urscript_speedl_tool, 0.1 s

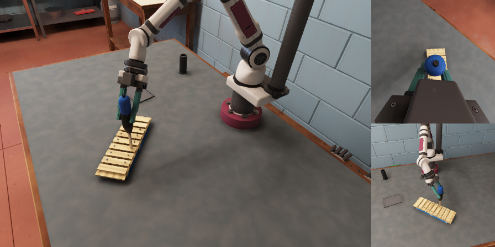R -164 508 603, -18 82 -55, -95 1 32, 34. Camera 685, 3 66 75, 100 -4 0

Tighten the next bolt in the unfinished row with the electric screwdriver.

speedl(in_tool([0.000, 0.000, 0.000, 0.00, 0.00, 0.00]), a=5)
rq_move(255)
